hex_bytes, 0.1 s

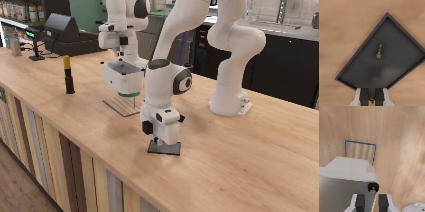R -186 319 1299, 4 100 -7, 71 2 70, 17. L 5 511 824, 1 100 0, 53 0 -85, 8. Camera 547, 1 42 91, 100 -2 0

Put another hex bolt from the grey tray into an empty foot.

8B678A7A8800800800C8D7F278271E8017FC7E8FFF
